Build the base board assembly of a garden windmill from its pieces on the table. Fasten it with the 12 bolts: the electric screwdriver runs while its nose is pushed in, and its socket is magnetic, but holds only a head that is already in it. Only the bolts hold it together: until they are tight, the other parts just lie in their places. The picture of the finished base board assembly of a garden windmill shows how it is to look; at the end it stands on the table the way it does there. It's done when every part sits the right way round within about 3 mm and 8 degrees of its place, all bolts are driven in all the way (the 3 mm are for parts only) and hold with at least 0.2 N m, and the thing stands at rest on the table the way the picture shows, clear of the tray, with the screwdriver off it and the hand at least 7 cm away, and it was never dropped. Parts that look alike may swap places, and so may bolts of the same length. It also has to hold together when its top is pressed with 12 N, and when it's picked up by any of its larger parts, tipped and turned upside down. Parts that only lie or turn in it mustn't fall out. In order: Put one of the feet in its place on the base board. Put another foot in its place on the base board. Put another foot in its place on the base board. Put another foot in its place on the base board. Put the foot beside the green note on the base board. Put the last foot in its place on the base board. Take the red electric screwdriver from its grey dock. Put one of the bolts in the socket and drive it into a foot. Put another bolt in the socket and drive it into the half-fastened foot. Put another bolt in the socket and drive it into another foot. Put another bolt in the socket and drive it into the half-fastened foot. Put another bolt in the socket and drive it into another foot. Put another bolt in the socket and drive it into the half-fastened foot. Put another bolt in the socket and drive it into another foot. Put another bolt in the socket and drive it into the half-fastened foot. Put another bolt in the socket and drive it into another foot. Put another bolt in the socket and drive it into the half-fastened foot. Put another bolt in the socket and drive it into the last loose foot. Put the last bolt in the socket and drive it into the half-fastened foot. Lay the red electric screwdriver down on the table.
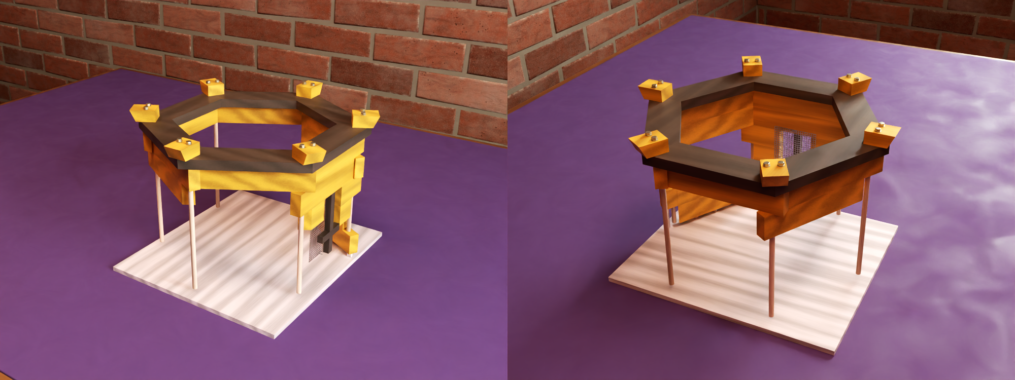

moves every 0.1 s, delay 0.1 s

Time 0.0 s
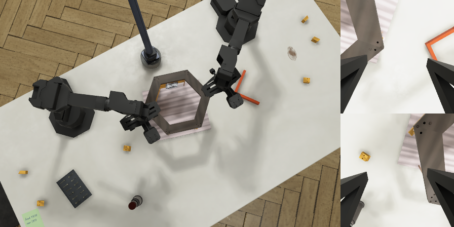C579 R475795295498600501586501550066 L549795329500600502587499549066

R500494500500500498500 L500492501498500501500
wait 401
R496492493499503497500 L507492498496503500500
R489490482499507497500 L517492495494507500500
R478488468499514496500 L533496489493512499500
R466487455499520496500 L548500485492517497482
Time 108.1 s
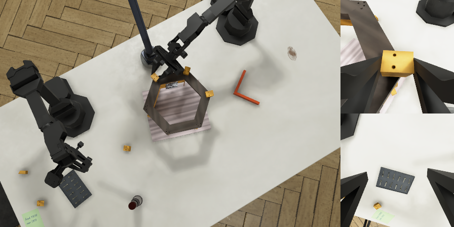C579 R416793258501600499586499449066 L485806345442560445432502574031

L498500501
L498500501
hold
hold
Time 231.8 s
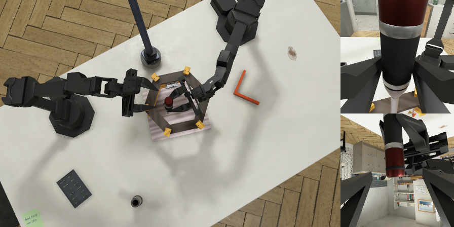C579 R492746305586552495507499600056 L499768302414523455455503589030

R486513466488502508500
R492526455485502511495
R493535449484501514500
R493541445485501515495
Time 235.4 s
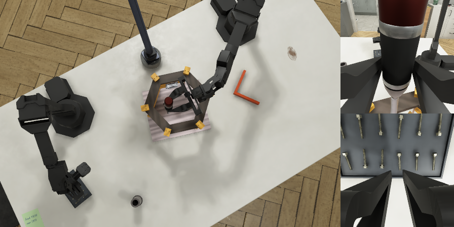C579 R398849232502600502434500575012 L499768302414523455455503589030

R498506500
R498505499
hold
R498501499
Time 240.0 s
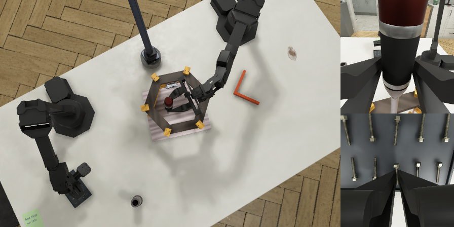C579 R397855232501600502434499575002 L499768302414523455455503589030

R500473494
R500479494
hold
R500487493
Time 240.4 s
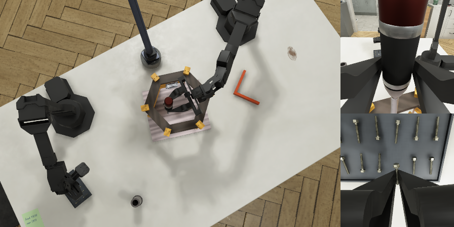C579 R397849232501600502433499575002 L499768302414523455455503589030

hold
hold
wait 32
R500489494 L499483503
R502479495496502499500 L491480506497501502500
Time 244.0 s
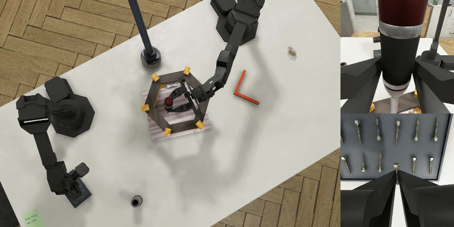C579 R397849232501600502433499575002 L499768302413523455455503589030

R504467498497504499500 L481477510498503501500
R509454506499513497500 L469470516498504501500
R516446516501522495500 L459465523498506501500
R521445527504529494500 L454459529497506501500
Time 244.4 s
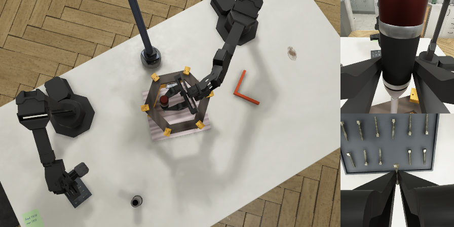C579 R398842234502600503440499580002 L494765304413524457456502590030

R524447534507532493500 L452454533497506501500
R525452540510532493500 L454450535
R526457544513533493500 L456449535496503502500
R528460546515532493500 L459452534496502503500
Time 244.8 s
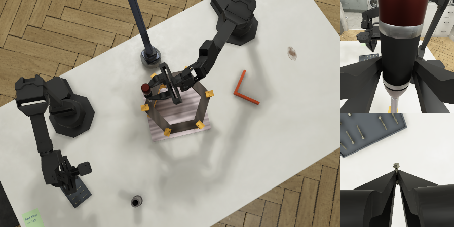C579 R404828246511599512474492596002 L478756313411525462461502592030

R529464548517532493500 L461455532
R531468550519531493500 L464462527496500504500
R532473552521530494500 L469468522496500505500
R534476553523528496500 L481473519496500505500
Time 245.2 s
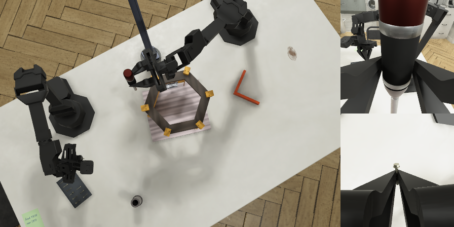C579 R413817261524594525511472595002 L465747322410523463463501593030

R535477554526527497500 L494474515496499505500
R535478556529526498500 L503475511496499505500
R535477557531526499500
R534478557534525502500
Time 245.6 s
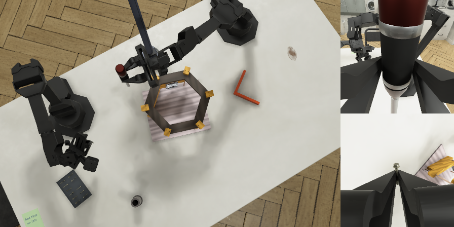C579 R424811277537583542540445574002 L460748325410523463463501593030

R534479557537524504500
R532478557540522507500
R529476556542521509500
R526474553543518512500
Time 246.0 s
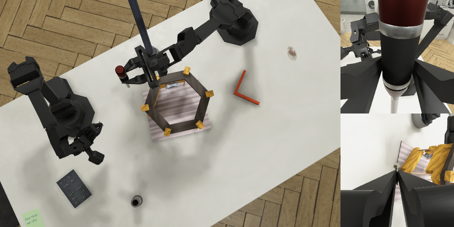C579 R435805295547564561561427530002 L459749325410523463462501593030

R523474550544516514500
R521475546545514517500
R520477542546513519500
R519478538546511521500
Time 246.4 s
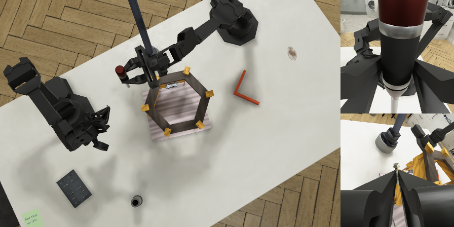C579 R443798310551538577576438480002 L460749325410523463462501593030

R518478534545509523500
R516479530544507524500
R514480527544505525500
R512482524544504526500
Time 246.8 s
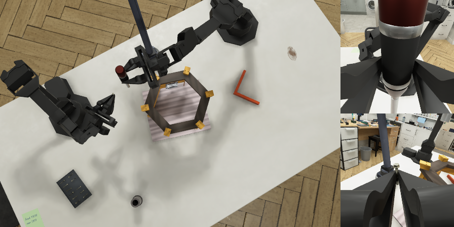C579 R448792322553511584584480450002 L460749325410523463462501593030

R511483521543503528500
R511485517543501528500
R510486513542500529500
R510489510542499529500
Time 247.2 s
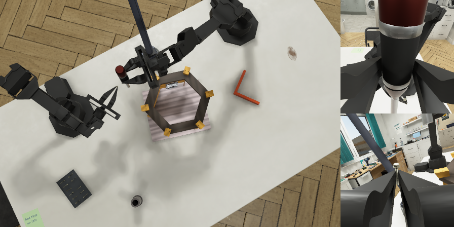C579 R451787328555487582581533451002 L460749325410523463462501593030

R510492507542499530500
R511496505542498530500
R512499503542498530500
R515502501542498530500
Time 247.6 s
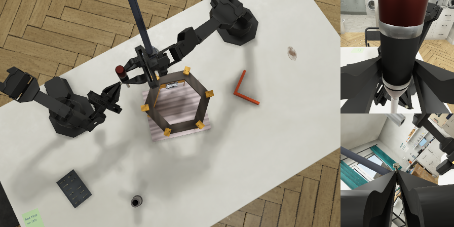C579 R454785331561470574562576480002 L460749325410523463462501593030

R518504499541499530500
R524504498536502526500
R528501498529504521500
R526495501518505513500
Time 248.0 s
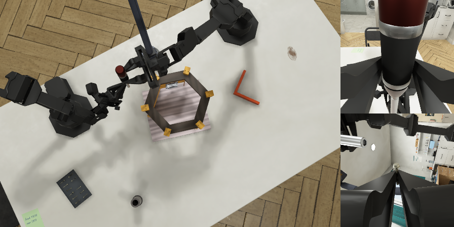C579 R460786331571462559534592519002 L460749325410523463462501593030

R520489503510504506500
R513486503
R507486501501502498500
hold
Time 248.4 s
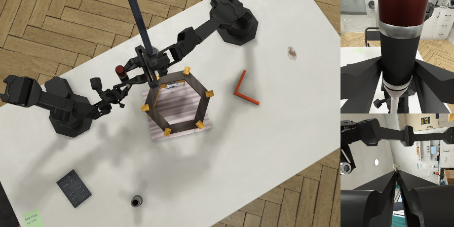C579 R466786332577463552525593528002 L460749325410523463462501593030

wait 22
L510467510
hold
hold
hold
hold
hold
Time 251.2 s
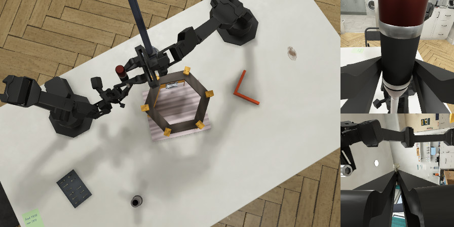C579 R467785332578463551526593528002 L460748325410523463462501593030

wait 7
R500491500500500497500
R499487503493500493500 L509468510
R498482505484500487500 L509470510496500505500
R498477507474500482500
R499476507468500478500 L509469510
R499479507464501477500 L509466510496500505500
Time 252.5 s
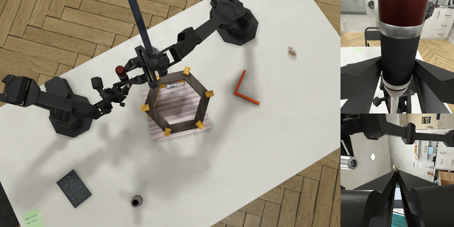C579 R466783334574464557534593515002 L459749325410523463463501593030

R499483506463501476500
R498487504463501477500
R498491501463501477500 L509466510
R498496498462501477500
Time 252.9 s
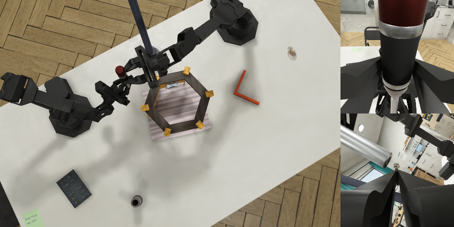C579 R466779336567473569554581479002 L459749325410523463463501593030

R499500496462501477500
R500506494463500477500
R500511493463498478500
R499514491464496478500 L512469508
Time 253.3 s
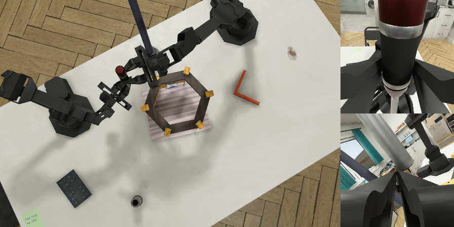C579 R466781335563489577570551450002 L460749325410523463463501593030

R499516490465494479500 L516473506495501505500
R499514490471487481500 L516477509
R499510491478480484500 L514479512496501505500
R499505493487478490500 L511478516
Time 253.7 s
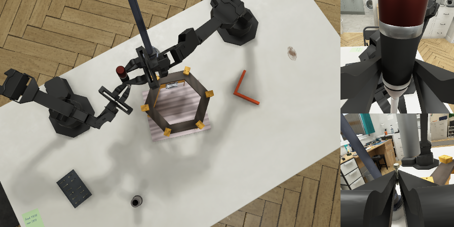C579 R465788333557506582581511442002 L460751325409523464464502593030

R500501496493481494500 L507477519
R501498498497487497500 L506475518
L506472516
R501495499 L507471514
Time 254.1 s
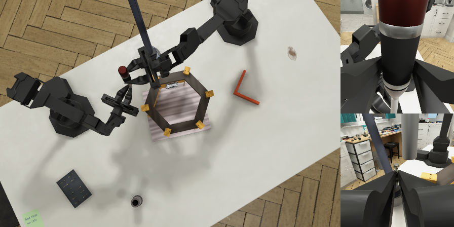C579 R464790331539512591592499460002 L461754326409523465464502593030

L508470512
L508470512
L507470512
hold
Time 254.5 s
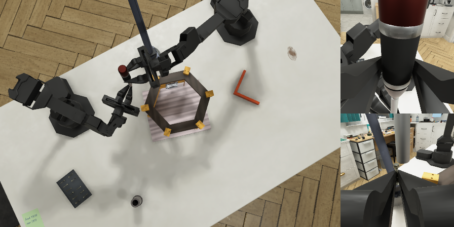C579 R464790331537513592593499463002 L461756327409523465464501593030

hold
hold
hold
hold
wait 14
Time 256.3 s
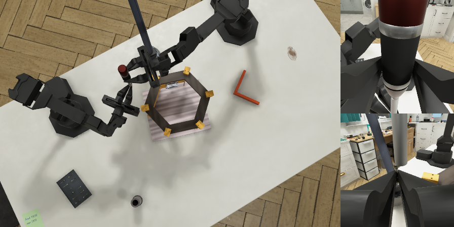C579 R464790331537513592593499463002 L460756328409523465464501593030

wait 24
L508469511
L508471513
L508472515
L508472517
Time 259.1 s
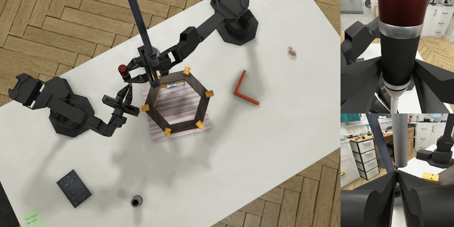C579 R464790331537513592593499463002 L461757328409523465464502593030

L508471517
L508471516
L508471513
L508472511
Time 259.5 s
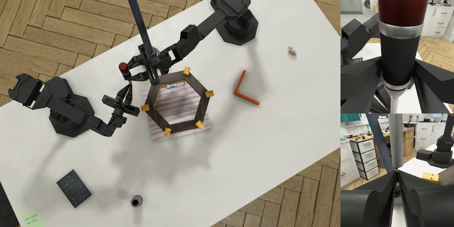C579 R464790331537513592593499463002 L461758330409523465464502593030

L507474509
hold
L506475509
L505475509
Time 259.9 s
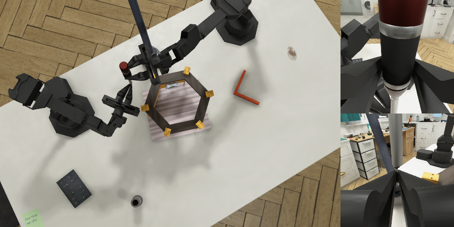C579 R464790331537513592593499463002 L461758331409522465464502593030

hold
L504475510
hold
L504475510
L505475510
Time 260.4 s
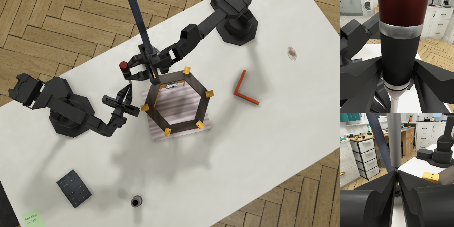C579 R464790331537513592593499463002 L461758331409522465464502593030

L504475511
hold
L505474510
hold
L506475509
L506476509
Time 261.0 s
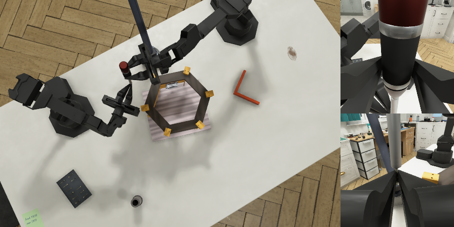C579 R464790331537513592593499463002 L461759331409522464464502593030

hold
L506477508
hold
hold
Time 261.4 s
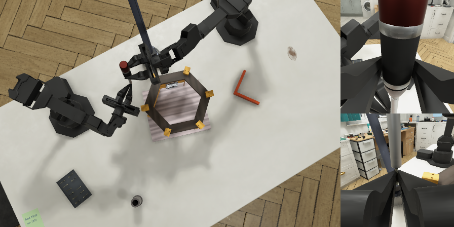C579 R464791331537513592593499463002 L461759331409522465464503593030

hold
hold
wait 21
R502494499500500498514 L505475508
R502495499 L506472508497500505500
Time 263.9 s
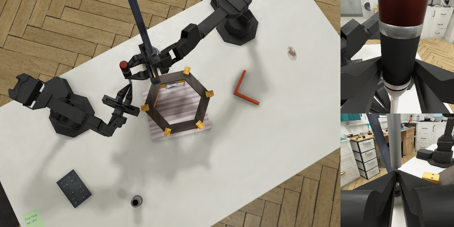C579 R464791331537513592593499463003 L461759332409522465464503593030

L507470509496500505500
L507469509
R502495497
R500494493
